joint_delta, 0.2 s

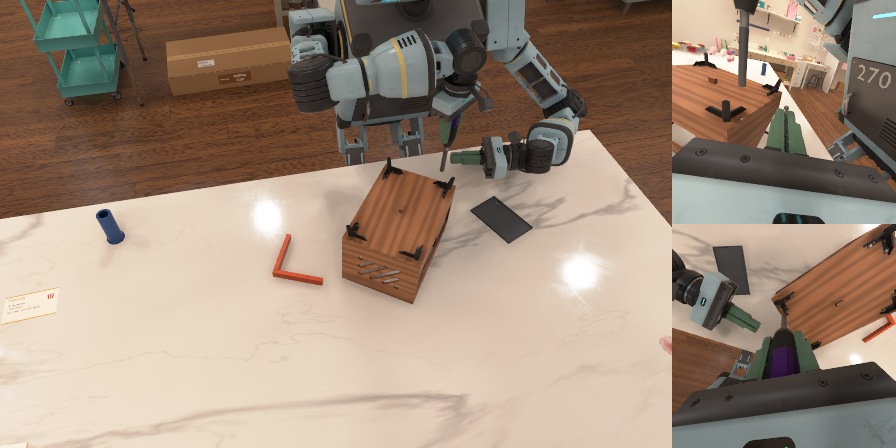R joints 135 13 -82 98 -71 99 54, 417 4 330, 0 1 -100, 56 -83 -1, 29. L joints 54 45 -41 116 130 -59 108, 364 63 197, -27 -96 -7, -96 27 0, 2. Torso joints 402. Base. Camera 1256 -431 1082, -63 13 -76, 20 98 -1

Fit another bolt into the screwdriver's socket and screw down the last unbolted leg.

R514472511507517499539471 L499501500501500500500503 B500500500
